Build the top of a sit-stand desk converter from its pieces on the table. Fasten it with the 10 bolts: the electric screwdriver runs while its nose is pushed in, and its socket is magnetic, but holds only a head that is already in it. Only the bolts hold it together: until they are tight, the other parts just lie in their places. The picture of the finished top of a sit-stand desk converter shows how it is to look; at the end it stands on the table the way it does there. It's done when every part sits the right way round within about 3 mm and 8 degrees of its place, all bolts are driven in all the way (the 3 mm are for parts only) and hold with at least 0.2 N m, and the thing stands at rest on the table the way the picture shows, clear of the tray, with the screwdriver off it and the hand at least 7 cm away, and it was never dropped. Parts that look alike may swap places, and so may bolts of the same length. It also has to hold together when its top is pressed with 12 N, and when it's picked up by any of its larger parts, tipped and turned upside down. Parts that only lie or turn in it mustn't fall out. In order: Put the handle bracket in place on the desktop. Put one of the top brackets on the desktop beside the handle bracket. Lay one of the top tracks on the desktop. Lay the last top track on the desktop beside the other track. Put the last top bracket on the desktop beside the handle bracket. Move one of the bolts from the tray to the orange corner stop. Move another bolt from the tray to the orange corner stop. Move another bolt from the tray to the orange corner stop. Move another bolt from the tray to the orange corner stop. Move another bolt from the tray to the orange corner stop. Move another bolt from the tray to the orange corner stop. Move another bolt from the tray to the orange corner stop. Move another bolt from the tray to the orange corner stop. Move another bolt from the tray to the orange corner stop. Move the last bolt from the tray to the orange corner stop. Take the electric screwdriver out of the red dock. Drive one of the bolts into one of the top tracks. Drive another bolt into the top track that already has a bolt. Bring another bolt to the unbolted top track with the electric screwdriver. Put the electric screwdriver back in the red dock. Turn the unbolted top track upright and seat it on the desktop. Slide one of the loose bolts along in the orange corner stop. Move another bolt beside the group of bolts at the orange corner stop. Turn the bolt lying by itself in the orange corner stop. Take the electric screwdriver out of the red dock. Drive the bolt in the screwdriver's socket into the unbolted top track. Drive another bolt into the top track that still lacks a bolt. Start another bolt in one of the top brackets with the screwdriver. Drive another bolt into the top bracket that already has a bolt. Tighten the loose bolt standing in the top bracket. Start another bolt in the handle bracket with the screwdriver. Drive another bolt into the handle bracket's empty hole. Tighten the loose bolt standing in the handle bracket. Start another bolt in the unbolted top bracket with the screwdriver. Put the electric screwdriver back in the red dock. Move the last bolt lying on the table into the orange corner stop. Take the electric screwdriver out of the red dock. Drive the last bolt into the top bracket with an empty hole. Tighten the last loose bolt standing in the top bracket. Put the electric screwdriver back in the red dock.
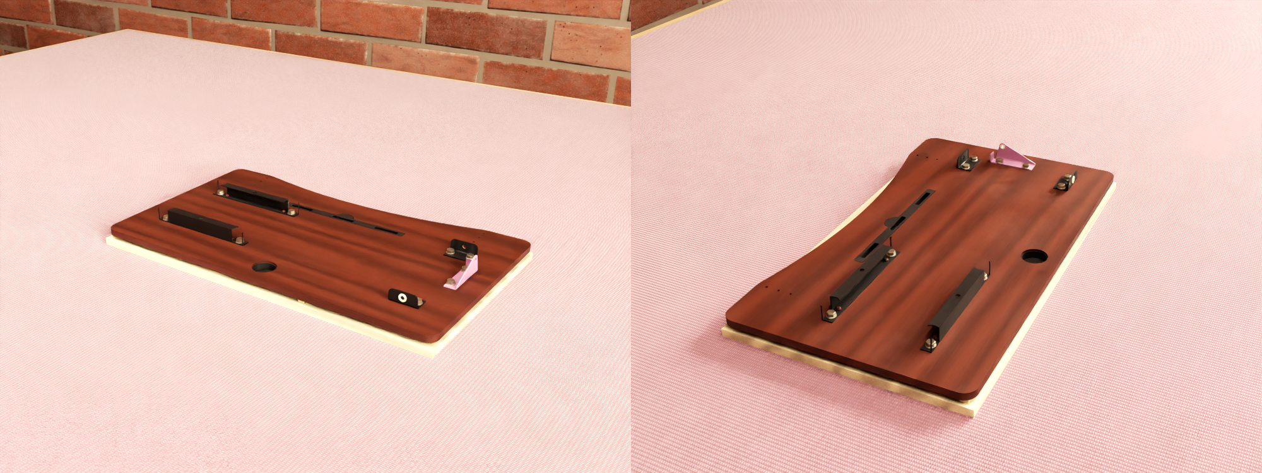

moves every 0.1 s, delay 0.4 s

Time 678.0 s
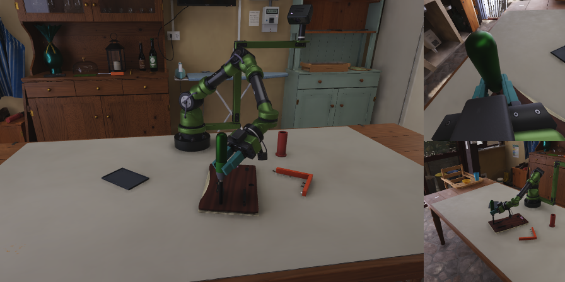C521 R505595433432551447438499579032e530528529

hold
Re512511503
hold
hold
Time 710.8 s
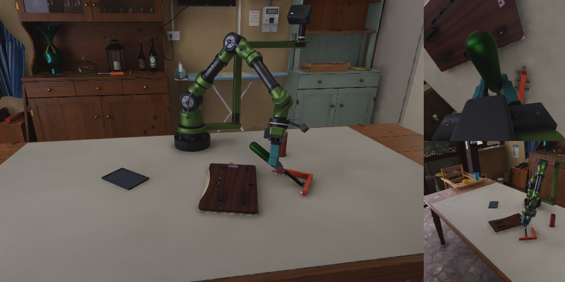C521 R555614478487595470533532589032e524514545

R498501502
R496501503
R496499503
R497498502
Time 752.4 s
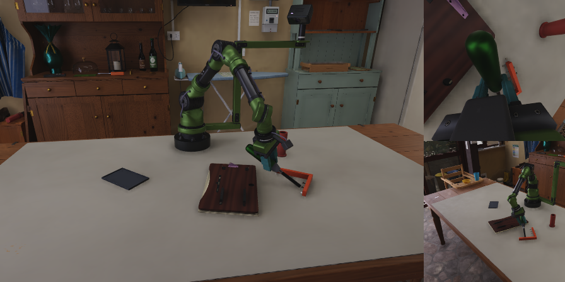C521 R552614477524592530562461568032e512519520

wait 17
R499499501501502500500
R499498501
R500499500501501500500
R502501500501501500500
hold
hold
hold
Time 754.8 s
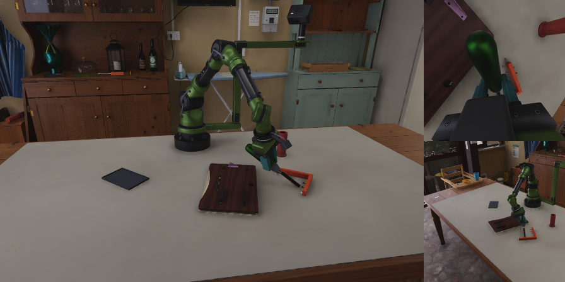C521 R552614478525592530563461567032e511519520

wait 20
R500500500
R501500499
R502500499
R503500499
R503500499
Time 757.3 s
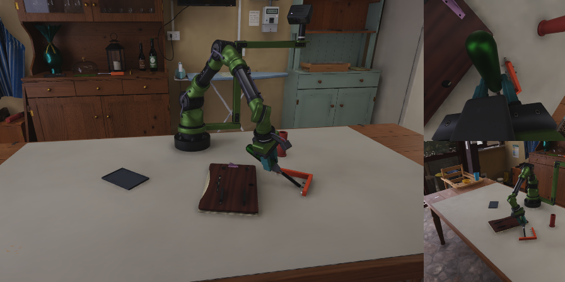C521 R553614477526592530563460566032e511519520

R502500499
hold
R501499500
hold
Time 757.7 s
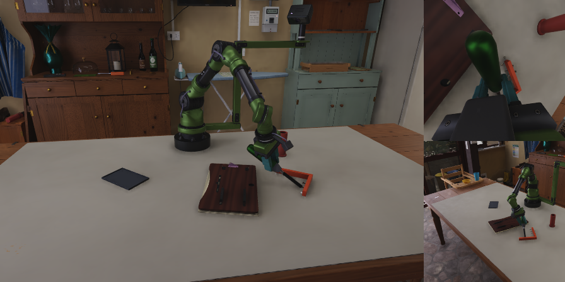C521 R554614477526592530563460566032e512520520

R501498499
hold
R501498500
R501498500
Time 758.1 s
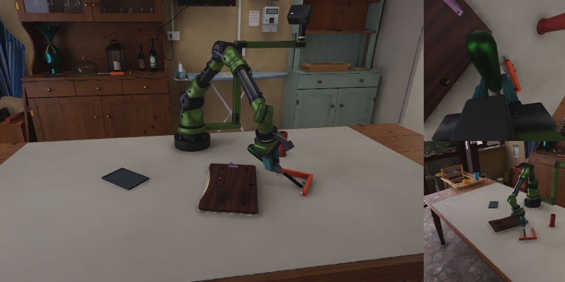C521 R554614477526592531564460566032e512520519

R501498499
hold
R500499500
R498500501
R497500502
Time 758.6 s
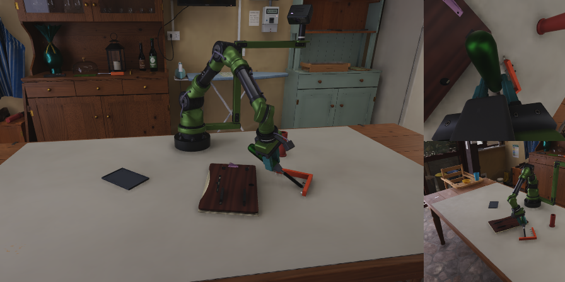C521 R554614477525592531564460566032e512520519

R496500502
R496499501
R497499501
hold
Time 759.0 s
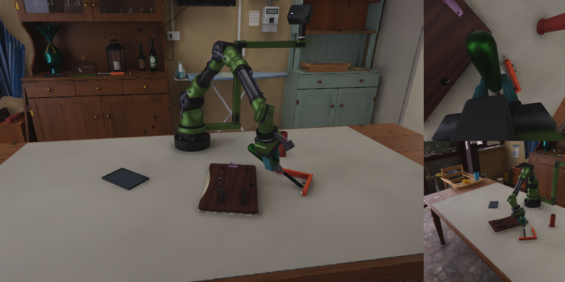C521 R554614477525592531564460566032e512520520

hold
hold
Re506501503
hold
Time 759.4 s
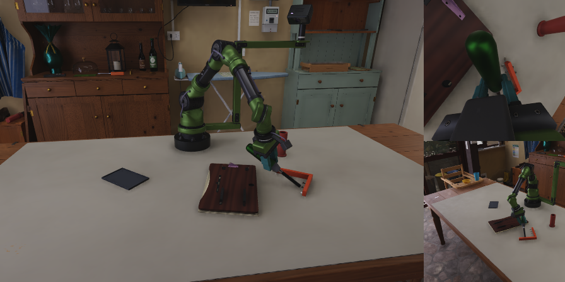C521 R553614478526592531564460566032e511519520

hold
hold
hold
hold
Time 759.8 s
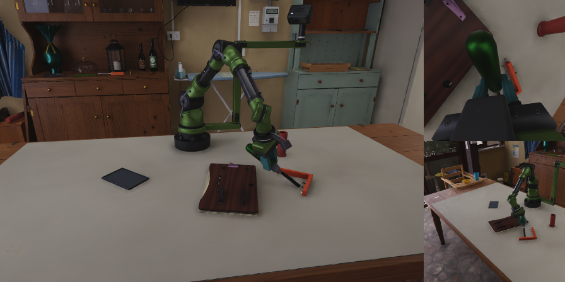C521 R552614478525592531564460566032e512519521

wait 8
R499499499501500499500
R499498498503500498500
R499499498504500498500
R500501498
R501501498
hold
hold
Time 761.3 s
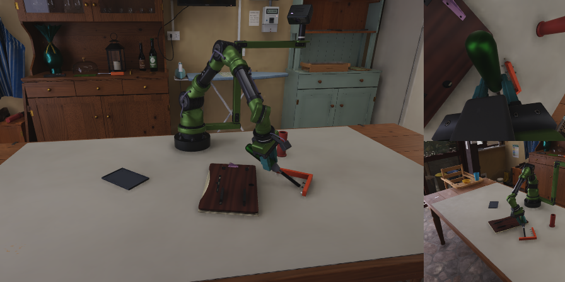C521 R552614477527591532563458565032e512520520

hold
hold
hold
hold
hold
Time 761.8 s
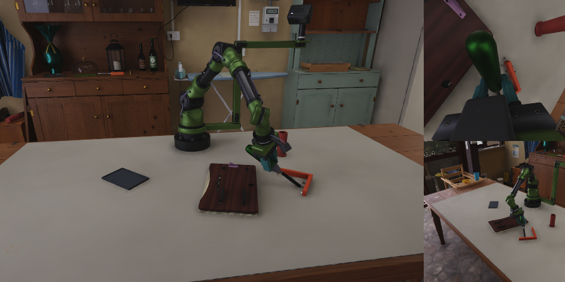C521 R553614477528590534562456565032e512521518

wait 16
R500500500
R501500500
R502500499
R502500499
R502500499
hold
R502499500
R503499500
hold
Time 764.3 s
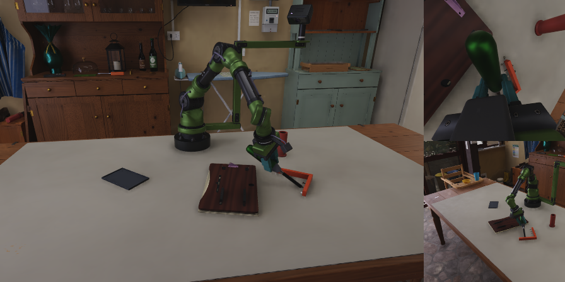C521 R553614476528590534562456565032e513521518

R502498499
hold
R502498500
hold
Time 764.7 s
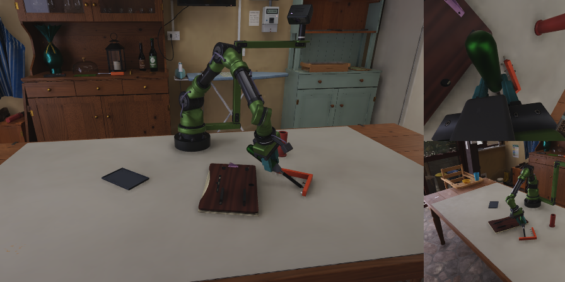C521 R553614476528590534563456564032e513522518

R501498499
hold
R501499500
R500499501
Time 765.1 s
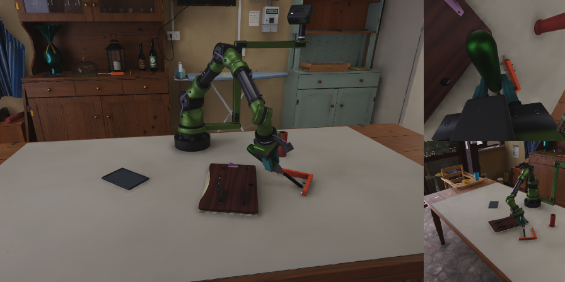C521 R554614476527590534563456564032e513522518

R498500502
R496500502
R495499501
R496499501
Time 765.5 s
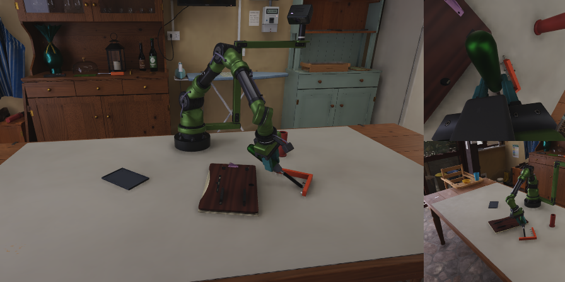C521 R554614476527590534563456564032e513522518

hold
hold
hold
hold
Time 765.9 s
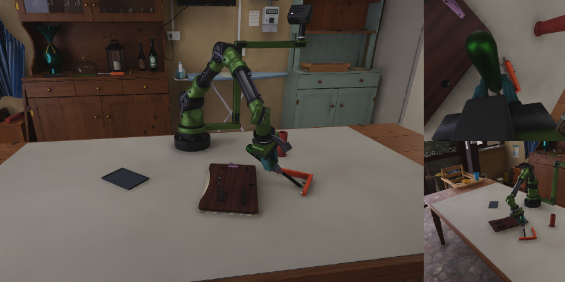C521 R553614477528590534562456565032e512521519

Re504501501
hold
hold
hold
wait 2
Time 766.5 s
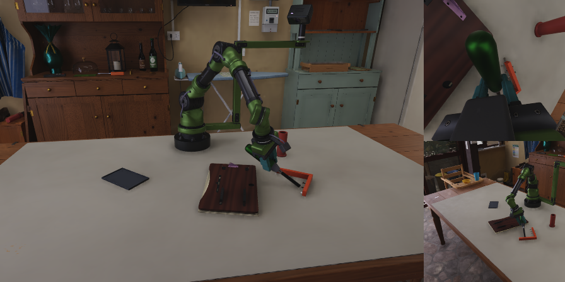C521 R552614477528590534563456564032e513521519

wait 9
R499499499498497501500
R498499497495495503500
R498499496493493504500
R497499496492492504500
R498499496493493503500
R498500497495495502500
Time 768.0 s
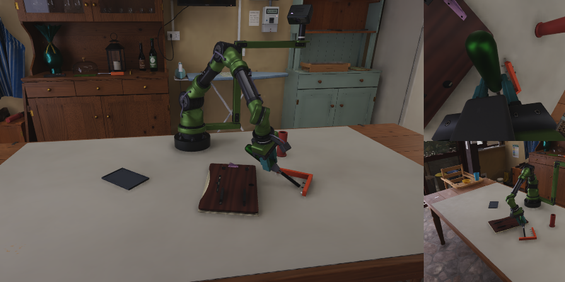C521 R552614477527590534562457566032e513521519

R500501498
R501501499499500501500
R501501500
hold
